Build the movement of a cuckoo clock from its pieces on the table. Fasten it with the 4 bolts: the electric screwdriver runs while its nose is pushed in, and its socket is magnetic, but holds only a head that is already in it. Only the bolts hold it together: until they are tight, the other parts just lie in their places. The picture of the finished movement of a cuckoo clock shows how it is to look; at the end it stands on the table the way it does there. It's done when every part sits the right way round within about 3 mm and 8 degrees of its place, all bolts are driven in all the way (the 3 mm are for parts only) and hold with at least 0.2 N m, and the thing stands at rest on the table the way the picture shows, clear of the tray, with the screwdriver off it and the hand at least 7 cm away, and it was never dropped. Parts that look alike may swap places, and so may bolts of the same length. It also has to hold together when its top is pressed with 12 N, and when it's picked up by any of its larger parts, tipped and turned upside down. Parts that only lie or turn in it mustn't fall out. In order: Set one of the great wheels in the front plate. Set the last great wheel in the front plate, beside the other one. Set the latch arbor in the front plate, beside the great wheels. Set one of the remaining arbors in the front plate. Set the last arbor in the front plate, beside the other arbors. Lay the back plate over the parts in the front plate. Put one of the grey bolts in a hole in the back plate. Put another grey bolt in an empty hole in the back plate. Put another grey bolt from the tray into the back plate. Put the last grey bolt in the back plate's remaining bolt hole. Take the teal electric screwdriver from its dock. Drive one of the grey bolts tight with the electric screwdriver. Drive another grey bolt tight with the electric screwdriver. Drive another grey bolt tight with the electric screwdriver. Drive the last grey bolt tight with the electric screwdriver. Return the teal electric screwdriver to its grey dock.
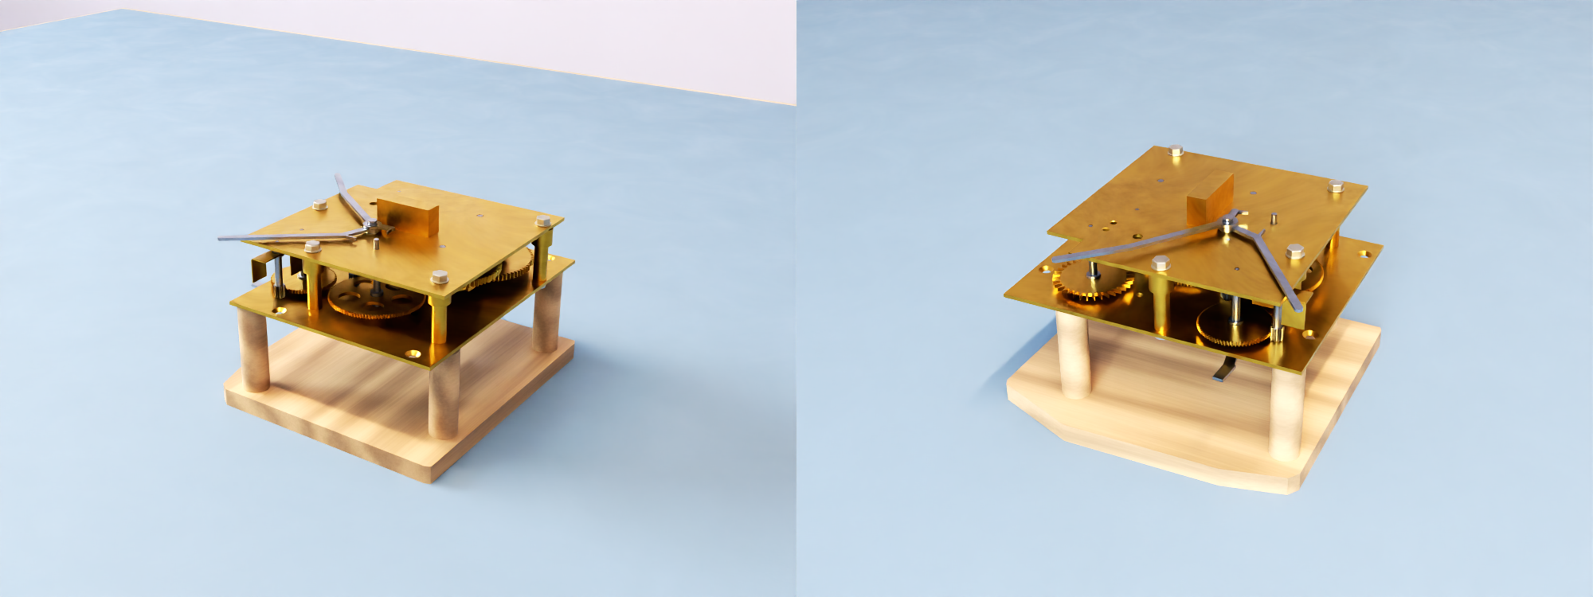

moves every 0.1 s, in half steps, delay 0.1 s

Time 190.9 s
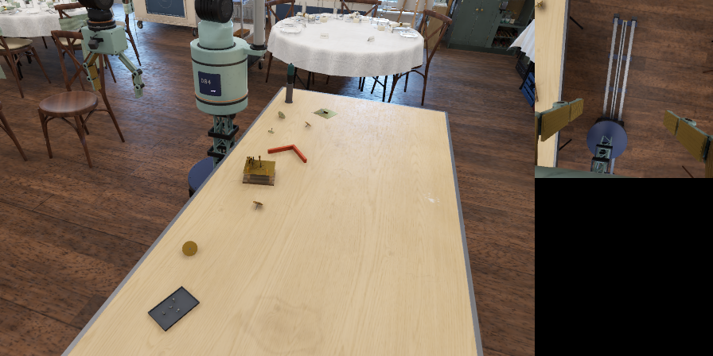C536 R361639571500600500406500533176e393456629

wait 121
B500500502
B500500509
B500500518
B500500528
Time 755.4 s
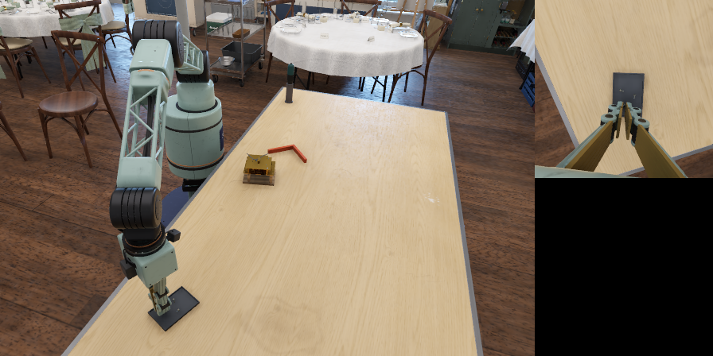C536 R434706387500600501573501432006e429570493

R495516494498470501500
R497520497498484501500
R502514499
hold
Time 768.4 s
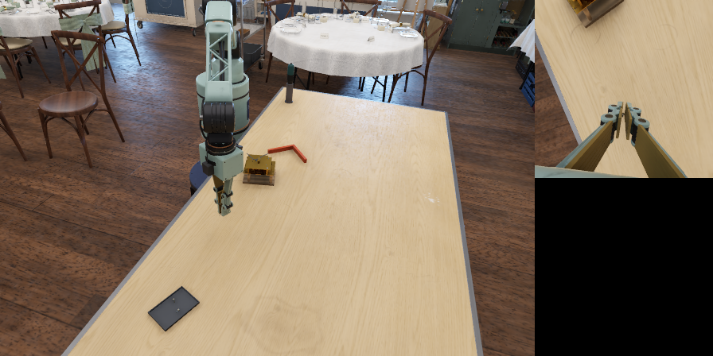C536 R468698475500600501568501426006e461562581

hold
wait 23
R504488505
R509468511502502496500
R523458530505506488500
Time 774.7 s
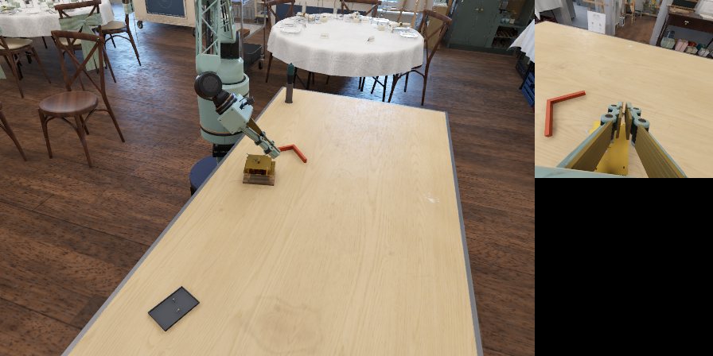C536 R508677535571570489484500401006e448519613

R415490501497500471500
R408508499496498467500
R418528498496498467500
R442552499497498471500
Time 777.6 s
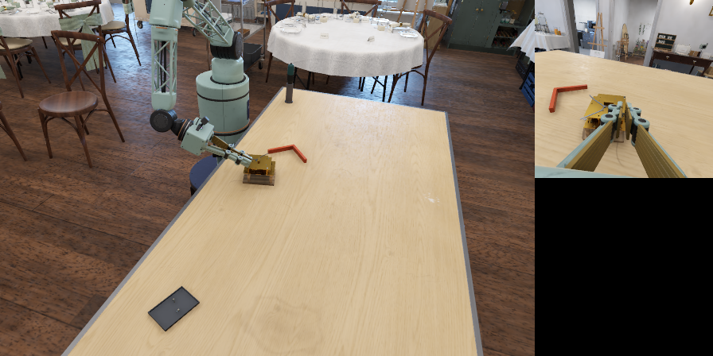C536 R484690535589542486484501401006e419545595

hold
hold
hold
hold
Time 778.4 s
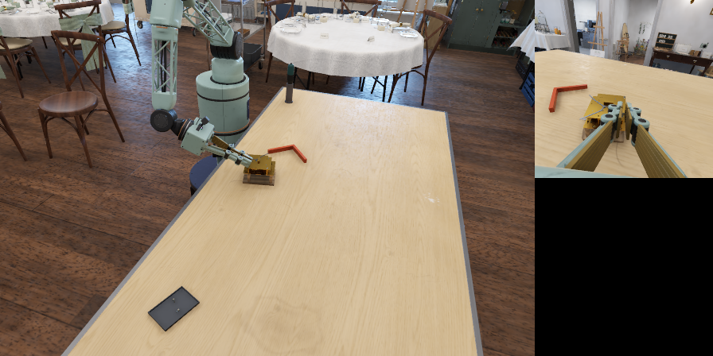C536 R484690535589543486484501401006e420545595

hold
hold
hold
hold
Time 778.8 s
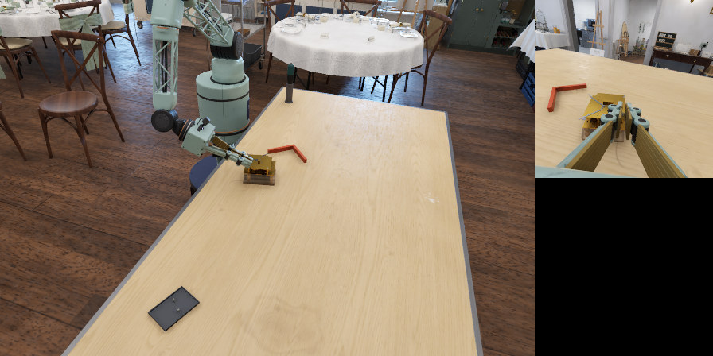C536 R484690535589543485484501401006e420545595

hold
hold
hold
hold
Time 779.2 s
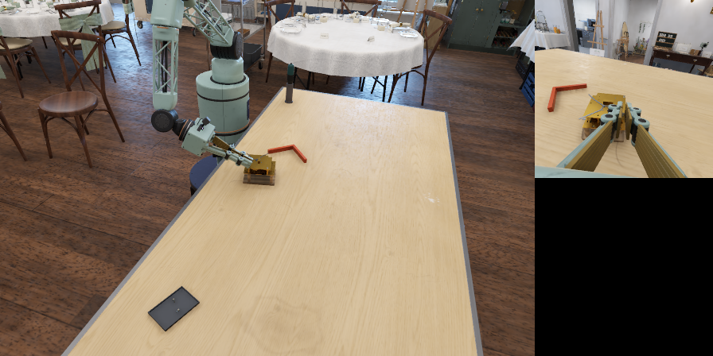C536 R484690535589543485484501401006e420545595

hold
R501500502499500496500
R500502500499500490500
R497502500498500488500
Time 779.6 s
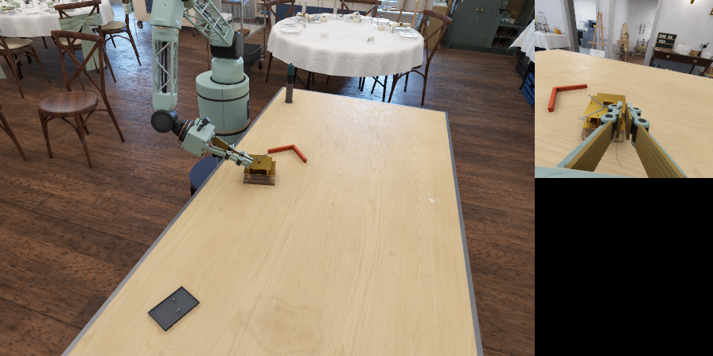C536 R484690535590541485484501401006e419547594

R497502500498500491500
R498502501499500496500
hold
hold
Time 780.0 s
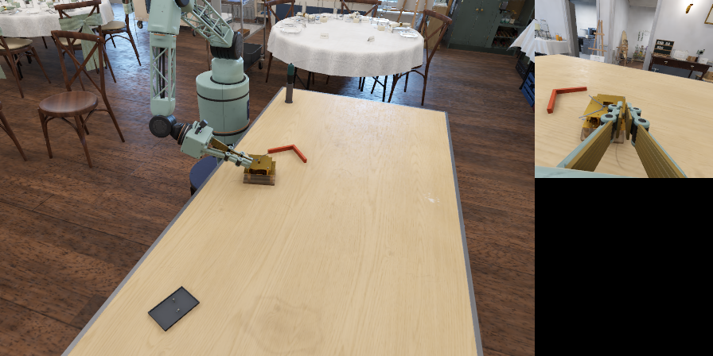C536 R484691535592537485484501401006e417550592

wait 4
R500500500500500500514
R500500500500500500507
hold
hold
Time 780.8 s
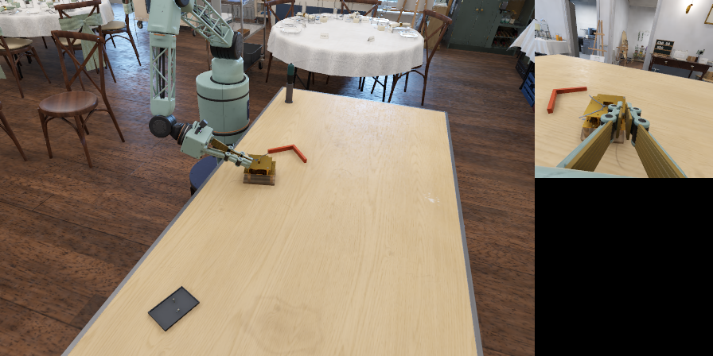C536 R484691535592537485484501401013e417550592

hold
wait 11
R500498500
R500488500
R500474500
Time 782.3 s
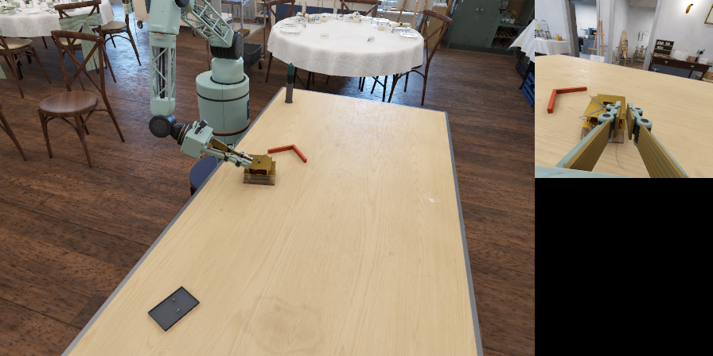C536 R484690535592537485484501401013e417549593

R500462500
R500456500500500500503
R500460500
R500468500
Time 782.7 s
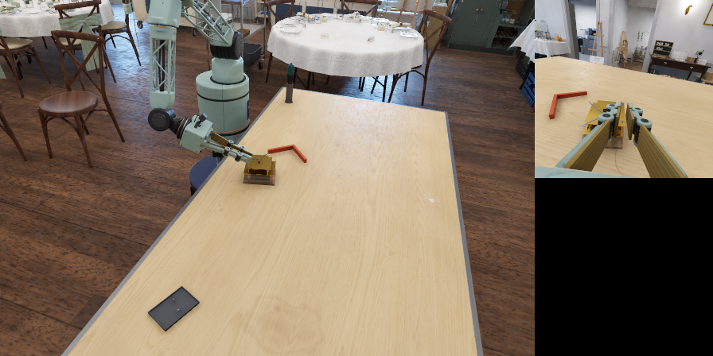C536 R484682535592537485483501401017e418542597

R500482500502498499496
hold
hold
hold
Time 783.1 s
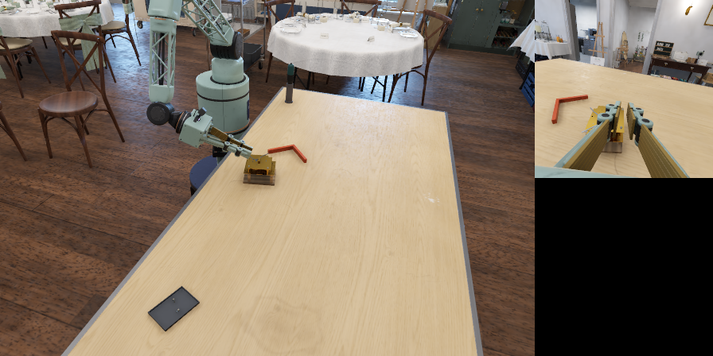C536 R484679535592537486484501401012e419541598

hold
hold
hold
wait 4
B497495500
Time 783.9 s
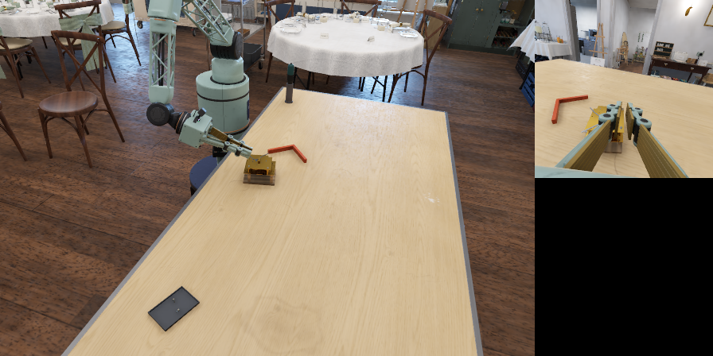C536 R484679535592537486484501401012e419541598

B494486500
B490476500
B485467500
B481459500
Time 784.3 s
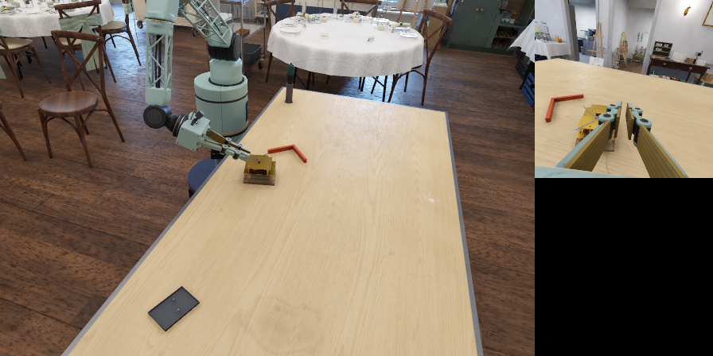C536 R480679526592537485484501401012e415541589

B478452500
B476446500
B475442500
B473439500
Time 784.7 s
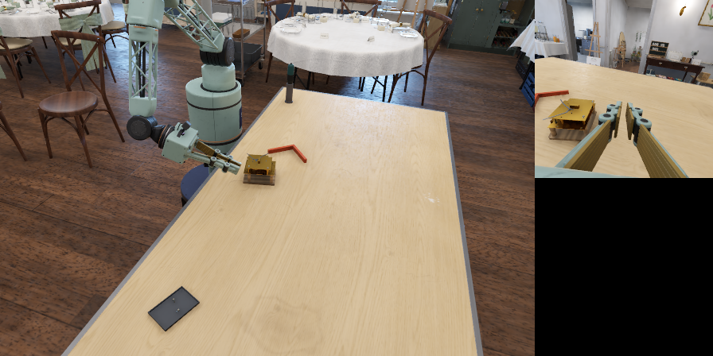C536 R472679502592537486484501401012e407541565

B472439500
B473440499
B475442499
B476446500
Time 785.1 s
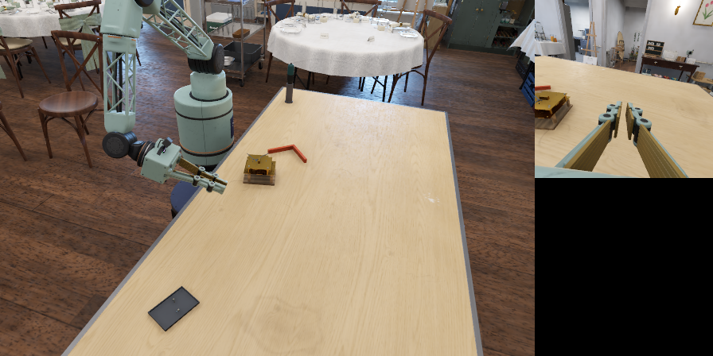C536 R462679475592537486484501401012e397541538

B478451500
R500498500 B482458500
B485466500
B488475500
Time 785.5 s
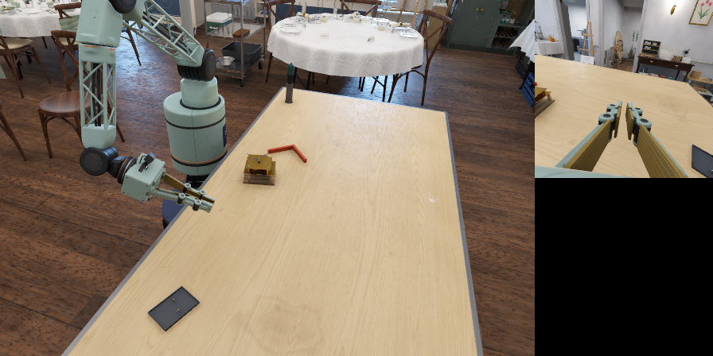C536 R455679455592537486485501401012e390541518

B493484500
hold
R501500502
hold
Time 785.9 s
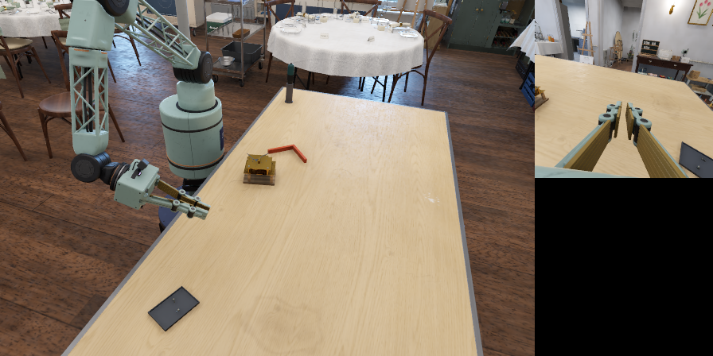C536 R454679451592537486485501401012e389541514

hold
hold
hold
hold
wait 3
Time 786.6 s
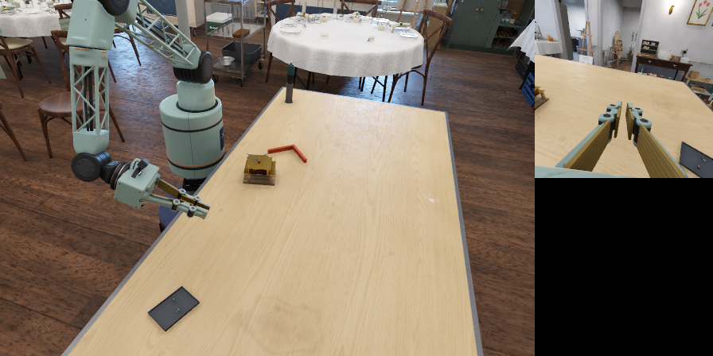C536 R454679451592537486484501401012e389541514

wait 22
R501504492500500503500
R503510469503500510500
R506520445507502520500
R510528424510502534500
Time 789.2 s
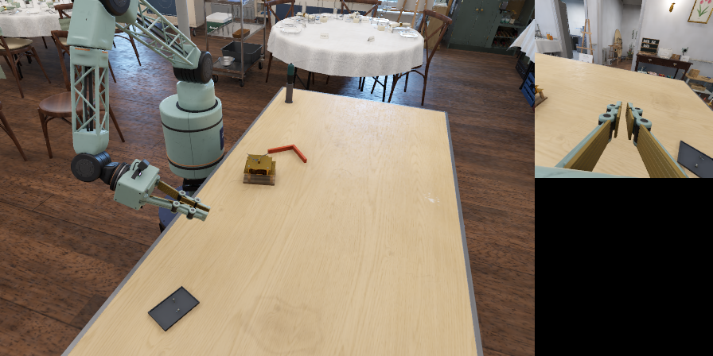C536 R454680446590541487484502401012e392541513

R509532411512504542500
R509532404512506552500
R509530404512508558500
R509526414511510556500
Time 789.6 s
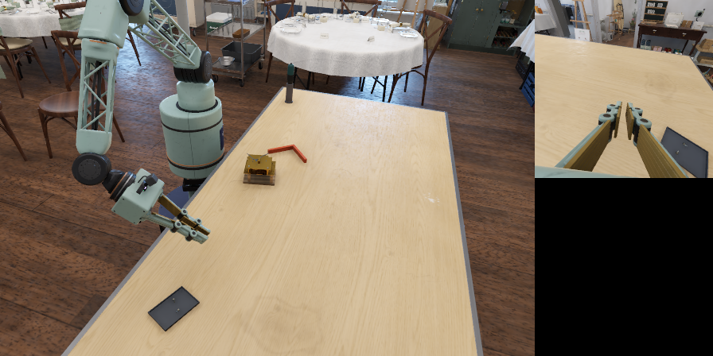C536 R455688428573568492482507402012e406540511

R508524423508510553500
R508522425504510551500
R508524425503510550500
R508528423504510551500
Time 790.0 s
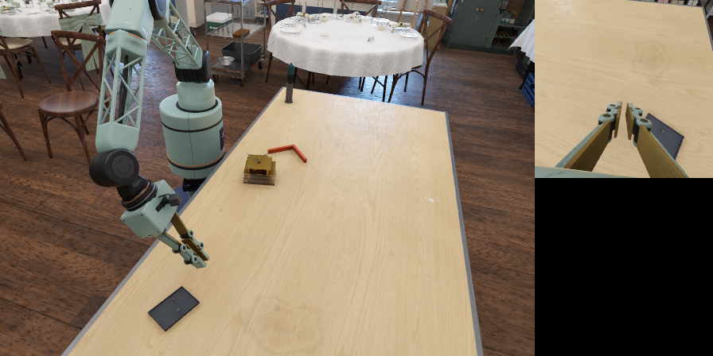C536 R456693411543590496475508403012e422545507

R510530419505510550500
R510530416503508547500
R507530418501506541500
R507524434499506530500
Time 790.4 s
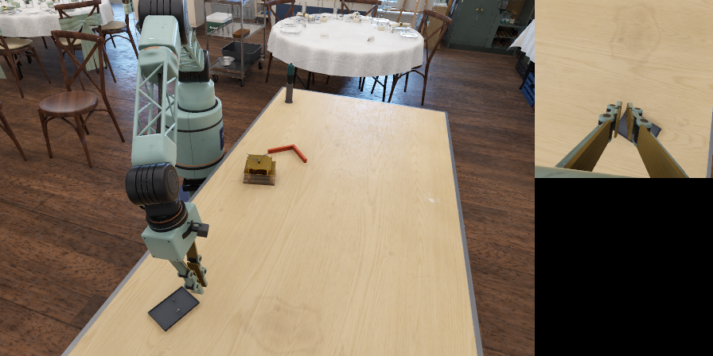C536 R457699393512599501469505405012e438565497

R504518455498504520500
R502510477
R502504493495500504500
hold
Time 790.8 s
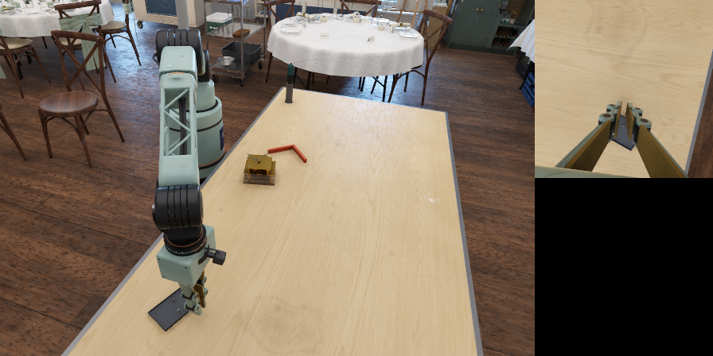C536 R458702385500600502466502406012e443574493

hold
hold
R500500500
hold
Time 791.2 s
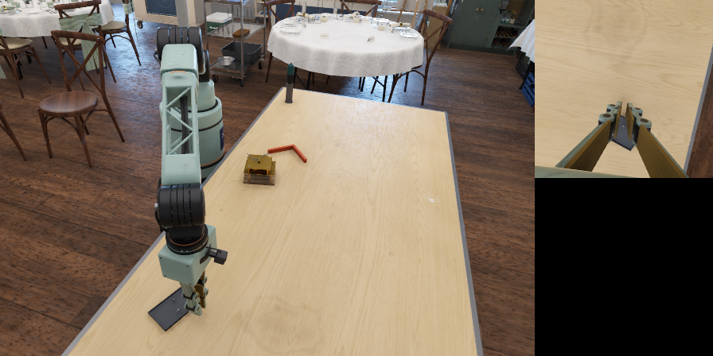C536 R458702385500600500466500406012e443573494

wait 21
R500498500500502500500
R498486501500506500500
R494474502500514500500
R488478507500528500500
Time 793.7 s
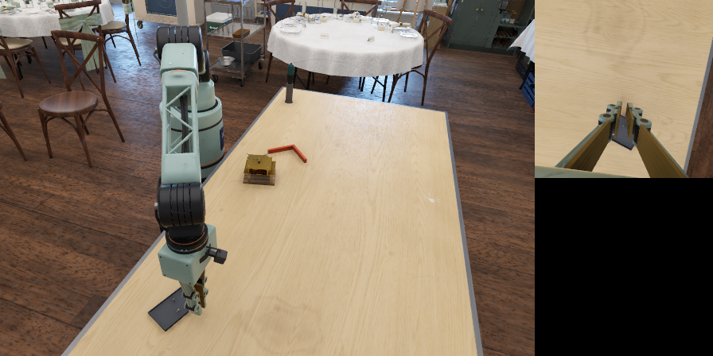C536 R458700385500600500463500407012e443571495

R485492510500542500500
R486502512500554500500
R485502510501560502500
R485502510501562502500
